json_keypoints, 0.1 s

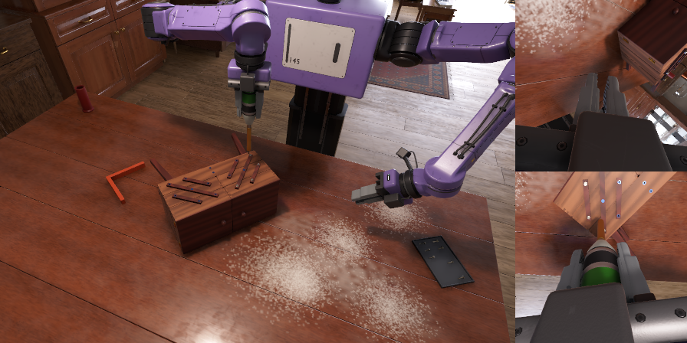R 430 -84 339, 0 0 -100, 26 -96 0, 37. L 427 232 154, -3 -73 -68, 27 -66 70, 10. Base. Camera 1066 182 785, -68 -25 -69, -38 93 3
{"right": {"points": [429.5, -84.4, 459.0, 422.3, -57.1, 339.0, 437.2, -111.8, 339.0]}, "left": {"points": [430.8, 319.8, 235.2, 431.4, 221.7, 164.5, 423.1, 241.7, 143.2]}, "base": [0.0, 0.0, 0.000]}

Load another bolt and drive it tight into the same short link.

{"right": {"points": [430.3, -102.4, 449.9, 424.4, -80.0, 329.8, 436.7, -125.4, 330.0]}, "left": {"points": [429.0, 359.8, 224.8, 427.7, 274.1, 139.4, 429.2, 298.0, 120.8]}}
